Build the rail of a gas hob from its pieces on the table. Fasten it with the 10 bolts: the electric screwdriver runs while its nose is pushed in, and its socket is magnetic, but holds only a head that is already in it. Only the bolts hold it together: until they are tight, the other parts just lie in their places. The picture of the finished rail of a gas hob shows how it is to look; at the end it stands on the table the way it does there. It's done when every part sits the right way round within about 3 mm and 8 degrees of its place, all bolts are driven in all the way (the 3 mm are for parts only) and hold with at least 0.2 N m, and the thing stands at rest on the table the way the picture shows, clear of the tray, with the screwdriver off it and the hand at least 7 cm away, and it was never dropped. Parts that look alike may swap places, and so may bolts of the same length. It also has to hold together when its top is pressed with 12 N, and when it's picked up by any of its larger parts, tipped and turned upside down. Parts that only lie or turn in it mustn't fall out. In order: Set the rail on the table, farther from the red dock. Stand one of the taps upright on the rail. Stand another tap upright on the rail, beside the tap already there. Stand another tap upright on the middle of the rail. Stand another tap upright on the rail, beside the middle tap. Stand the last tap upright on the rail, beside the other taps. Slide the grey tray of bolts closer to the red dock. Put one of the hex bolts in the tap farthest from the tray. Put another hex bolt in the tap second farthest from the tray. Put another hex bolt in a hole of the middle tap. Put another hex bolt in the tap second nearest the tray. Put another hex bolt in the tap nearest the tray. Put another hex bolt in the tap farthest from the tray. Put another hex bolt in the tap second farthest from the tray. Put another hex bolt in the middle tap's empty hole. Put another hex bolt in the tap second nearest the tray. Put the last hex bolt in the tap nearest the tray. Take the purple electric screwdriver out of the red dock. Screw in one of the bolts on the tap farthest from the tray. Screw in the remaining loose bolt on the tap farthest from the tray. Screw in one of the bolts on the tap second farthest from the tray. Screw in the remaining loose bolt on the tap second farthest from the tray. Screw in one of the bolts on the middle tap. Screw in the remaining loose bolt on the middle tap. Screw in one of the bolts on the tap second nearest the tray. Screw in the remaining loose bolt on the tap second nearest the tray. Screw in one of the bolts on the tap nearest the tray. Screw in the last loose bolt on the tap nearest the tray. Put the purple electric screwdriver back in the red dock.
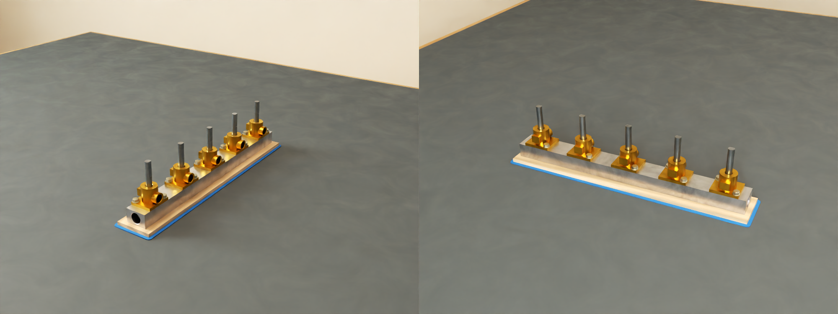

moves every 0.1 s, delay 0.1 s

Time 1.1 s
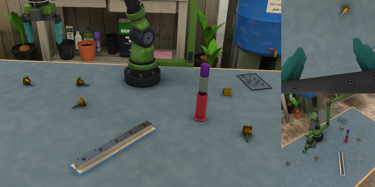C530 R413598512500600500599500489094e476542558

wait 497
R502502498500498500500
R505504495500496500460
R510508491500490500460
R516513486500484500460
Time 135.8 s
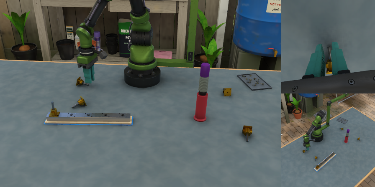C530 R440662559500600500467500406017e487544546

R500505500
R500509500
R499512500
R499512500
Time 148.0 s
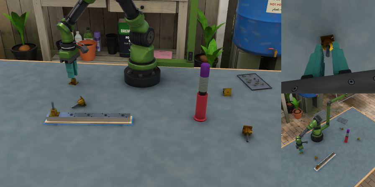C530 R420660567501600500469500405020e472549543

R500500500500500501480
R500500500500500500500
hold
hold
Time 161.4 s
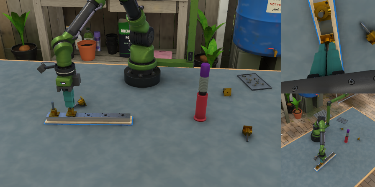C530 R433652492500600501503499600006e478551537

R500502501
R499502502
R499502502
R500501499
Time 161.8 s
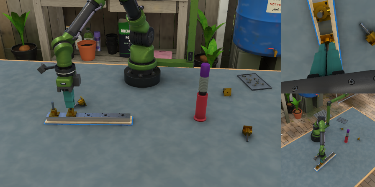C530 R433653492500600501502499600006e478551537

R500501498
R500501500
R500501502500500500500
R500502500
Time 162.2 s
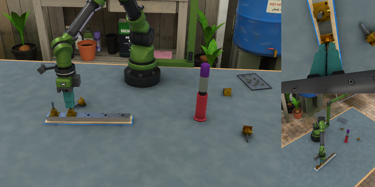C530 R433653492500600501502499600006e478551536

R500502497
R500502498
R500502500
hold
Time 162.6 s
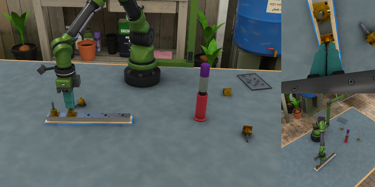C530 R433653492500600502503498600006e478551536

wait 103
R500502500500500500516
hold
hold
hold
hold
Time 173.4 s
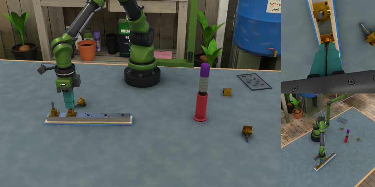C530 R433653492500600502502498600012e478551536

hold
hold
R499496500
R499492500
R499487500500502500500
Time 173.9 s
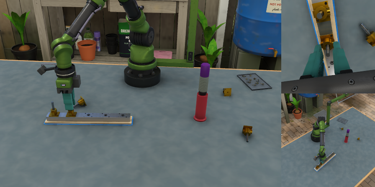C530 R433653492500600502502498600022e478551536

R500484501500505500500e508495504
R500483504500511500500
R499486506500518500495
R497492509500525500500
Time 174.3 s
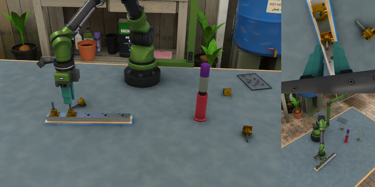C530 R432647493500600501511499599022e480549538

R497497512500530500500
R497500513500533501500
R497502513500534501500
R497504512500534500500
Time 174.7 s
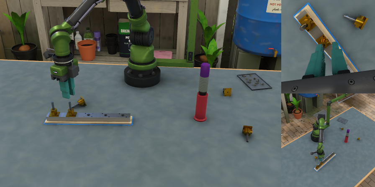C530 R431645497500600501551499586017e482547540

R496506512500535500500
R497508511500535500500
R497509511500535501500
R497509511500535501500e505503493
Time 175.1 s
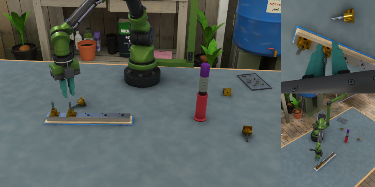C530 R430647502500600501587499549017e483548539

R497509510500535500500
R497510509500534500500
R497511510500534500500
R497510509500535501500
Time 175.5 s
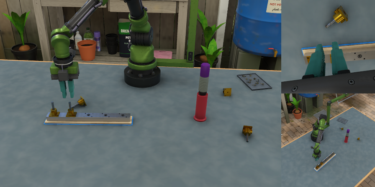C530 R429651507500600501600500499017e484549536

R497510507500535501500
R498512506499535500500
R498512505499534500500e503509486
R498512505500530500500
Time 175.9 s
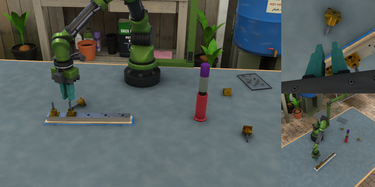C530 R427656510500600500586500449017e485551532

R499511504500526500500
R499510503500519500500
R500508502500513500500
R500504501500507500500
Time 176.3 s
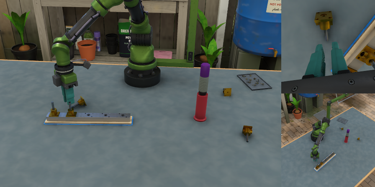C530 R427661512500600500560500420017e486555527

hold
R500500500
hold
hold
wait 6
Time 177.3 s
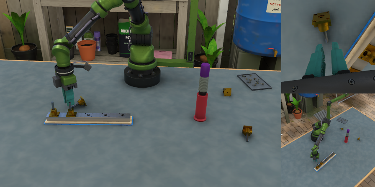C530 R427662512500600500555500417017e486556526

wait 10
R500501500
R500504500
R500507500
R500511501
R500513501
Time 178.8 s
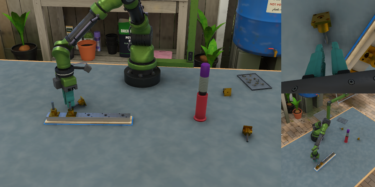C530 R427664512500600500555500417017e485557526

R501511500
R500507500
hold
hold
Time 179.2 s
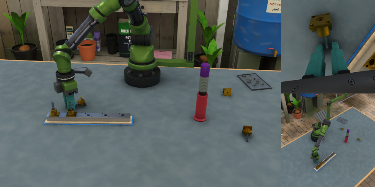C530 R427668512500600500555500417017e483559524

R500500500500500500483
hold
hold
hold
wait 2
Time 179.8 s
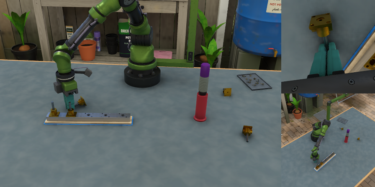C530 R427668512500600500555500417006e483559524

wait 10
R500500500500500500509
hold
R501499500
R501496500499500501500
R502492500499500502500
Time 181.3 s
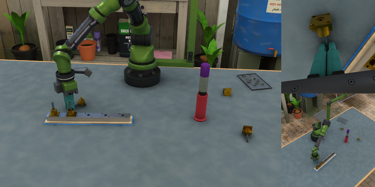C530 R427668512500600500555500417006e483559524

R504487501498500503500
R506484503498500504500
R507484506498500504509
R509485508498500504500
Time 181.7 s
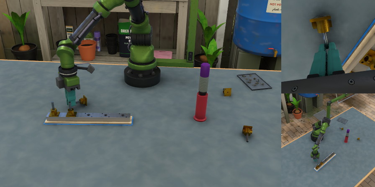C530 R429663513496600497555500417007e487554528

R511488509497500504500
R513491509497500503500
R514494509498500503500
R513496509498500504500
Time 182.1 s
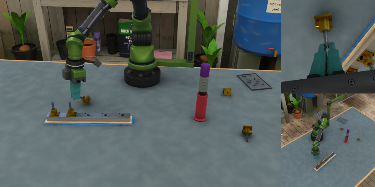C530 R433658516490599493555500417007e493547537

R512498508498500503500
R511500507499500502500
R509501506499501502500
R508502505499500502500
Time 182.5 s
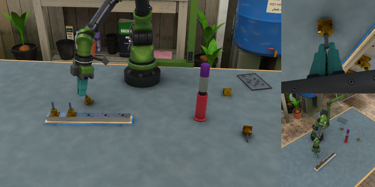C530 R438657520485598490555500417007e497543544

R506501504499500502500e505498505
R504500503
R502500501
hold
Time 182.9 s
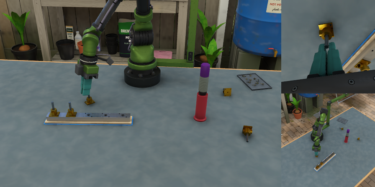C530 R441657522483598489555500416007e499542547

hold
hold
hold
hold
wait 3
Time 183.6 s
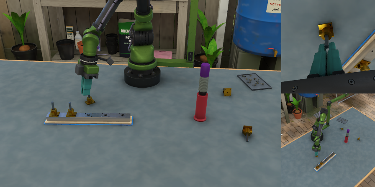C530 R441657522483598489555500416007e499542547

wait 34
R500500500500500500515
R500500500500500500513
hold
hold
hold
hold
hold
R503502502502500497500
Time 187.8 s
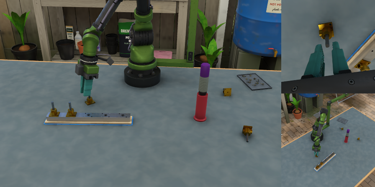C530 R441657522483598489555500416020e499542547

R506503504504500493500
R509505505507500488500
R510506505509500487500
R506505504506500491500
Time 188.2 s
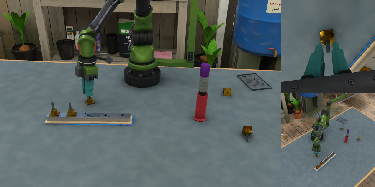C530 R444659523495600497555500416020e498544543

R502502501
hold
R501499500500500500480
hold
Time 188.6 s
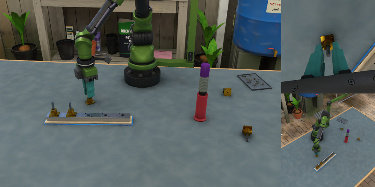C530 R445660524500600500555500416020e497546539

R500500500
hold
hold
hold
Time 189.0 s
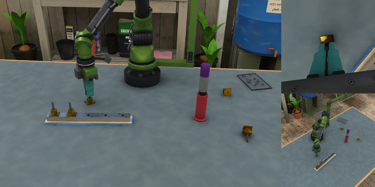C530 R445659524500600500555500416007e497546539

hold
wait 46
R500498499
R500494498500501500500
R501488496500504500500
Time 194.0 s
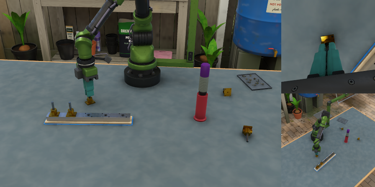C530 R445659524500600500555500416006e497546539

R502483491500507500500
R503478483500510500500
R503476475500514500500
R503478466500519500500
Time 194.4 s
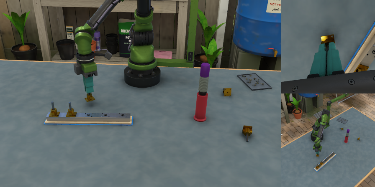C530 R446652520500600500547500411006e501544542

R503483460501521500500e517513478
R505490459501521500500
R505497462500520500500
R503503467499516500500
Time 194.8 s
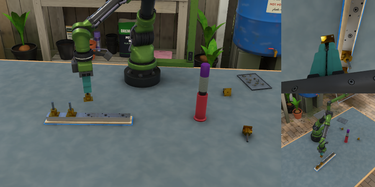C530 R448645504500600502519502402006e507549535

R501507475499512500500
R500511484500508500500
R500512491500504500500
R500511496
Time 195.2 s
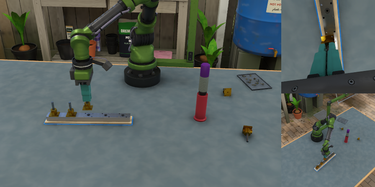C530 R449648493501600502499502400006e509556526

R500509499
R501506501
R501503501
R500501500
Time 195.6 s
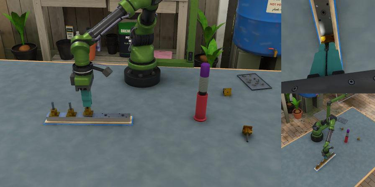C530 R449652492501600501498501400006e509557524

hold
hold
R500500500
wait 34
R500500500
R500502500
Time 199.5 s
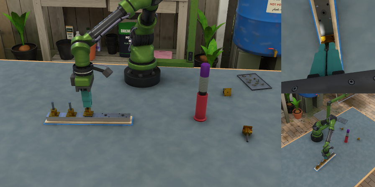C530 R449652492501600501498501400006e509558524

R500503499
R500502498
R500501499
R499501502500500501500
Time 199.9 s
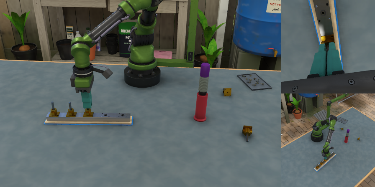C530 R449653491501600502498502400006e508558523

hold
R499500499
hold
R498500501
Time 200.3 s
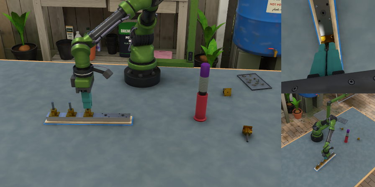C530 R449653491501600502498502400006e509558523

R498501502
R499501501
R499502500
hold
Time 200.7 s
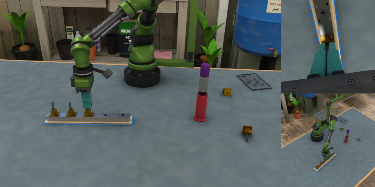C530 R449653491501600501498501400006e508558523

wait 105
R500502500500500500516
hold
hold
hold
hold
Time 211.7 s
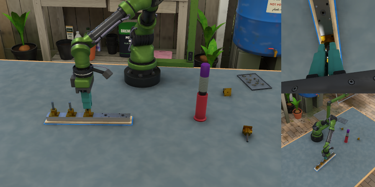C530 R449653491501600502498502400016e509558523

hold
R500498500
R500495500
R502490499e505498503
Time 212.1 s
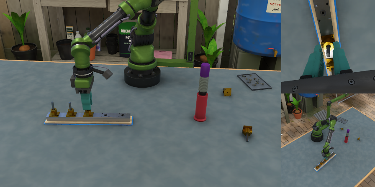C530 R449653491501600502498502400022e508558523

R504485497500499500500
R509484493500497500495
R517485489500495500500
R527488484500493500500
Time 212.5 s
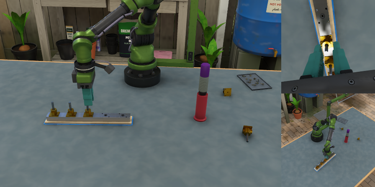C530 R452647489500600502501502400022e511557525

R536493479500490500505
R543497476500487500500
R548499476500485500500
R550500476500485500500e521503506
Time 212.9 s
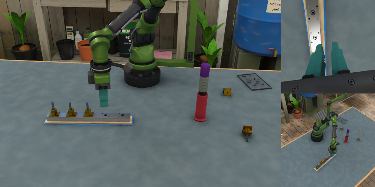C530 R468644480500600502517502402017e518555529

R550501476499485499500
R549502477499485499500
R547502478500485500500
R548503478500485500500
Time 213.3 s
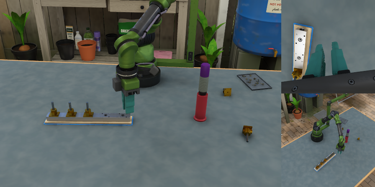C530 R489645470500600501539501408017e525557531

R550504479500485500500e517510498
R550505481500485500500
R549505481499485499500
R550506483499485499500
